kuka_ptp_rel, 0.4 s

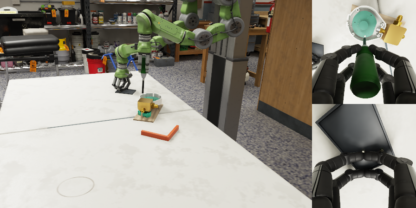R joints -2 -6 52 35 23 -94 4, 513 -202 762, 4 -8 -100, 89 45 0, 0, tips 18 -7 130, 18 6 130, -18 5 129, -18 -6 130. L joints -10 -20 77 58 61 -148 -40, 478 126 977, 2 -2 -100, 34 94 -2, 12, tips 19 15 145, 18 -13 146, -18 -4 144, -18 6 146. Torso joints 770. Base. Camera 950 1489 1355, -35 -86 -37, -93 36 3

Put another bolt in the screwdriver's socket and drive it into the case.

R: PTP_REL {A1 -0.12, A2 -1.77, A3 2.55, A4 1.04, A5 1.02, A6 -2.37, A7 0.97}
R: SET_thumb({thumb_x 0.0, thumb_y -1.4, thumb_z 1.1})
R: SET_index({index_x 0.0, index_y 1.1, index_z 1.1})
R: SET_middle({middle_x 0.0, middle_y 2.6, middle_z 1.0})
R: SET_ring({ring_x 0.0, ring_y -2.0, ring_z 1.5})
L: PTP_REL {A1 0.01, A2 -0.14, A3 0.07, A4 0.11, A5 0.01, A6 -0.01, A7 0.00}
L: GRIP(0.0)
